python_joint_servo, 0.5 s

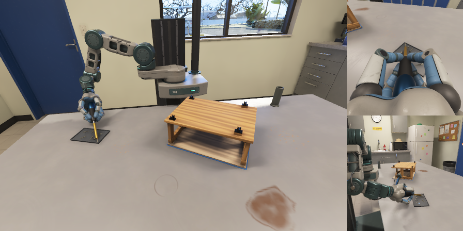R joints 91 7 64 102 -69 29 48, 307 -445 58, 87 27 -42, -8 -76 -65, 20, tips 0 -20 156, 20 0 155, 0 19 155, -19 0 155. Torso joints 556. Base. Camera 1024 -125 448, -86 10 -51, 14 99 -4
arm.servo_j([1.580, 0.127, 1.115, 1.782, -1.209, 0.499, 0.846])
arm.gripper.move(0.020)
arm.move_thumb(0.000, -0.020, 0.156)
arm.move_index(0.020, 0.000, 0.155)
arm.move_middle(0.000, 0.019, 0.155)
arm.move_ring(-0.019, 0.000, 0.155)
torso.move(0.556)
base.move(0.000, 0.000, 0.000)

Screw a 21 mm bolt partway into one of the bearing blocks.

arm.servo_j([1.564, 0.124, 1.102, 1.795, -1.194, 0.482, 0.847])
arm.gripper.move(0.005)
arm.move_thumb(0.001, 0.000, 0.145)
arm.move_index(-0.015, -0.001, 0.131)
arm.move_middle(0.003, -0.013, 0.133)
arm.move_ring(0.016, -0.001, 0.129)
